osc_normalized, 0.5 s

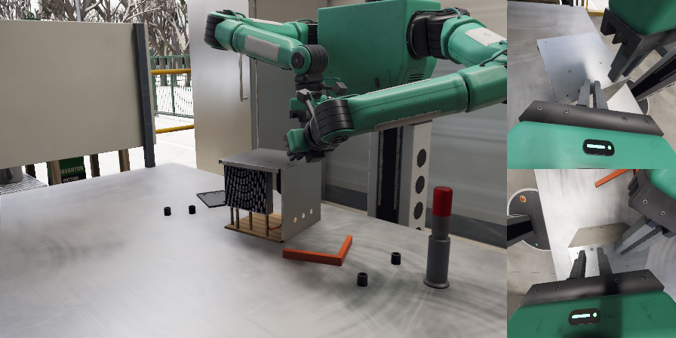R 495 113 221, 0 0 -100, 97 23 0, 22. L 556 126 208, -32 -80 -50, -93 38 0, 7. Camera 1343 864 438, -64 -73 -24, -75 67 -3

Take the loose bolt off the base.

[0.000, 0.000, 0.000, 0.000, 0.000, 0.000, 0.60, -0.003, 0.000, -0.036, 0.012, 0.003, 0.014, 0.84]
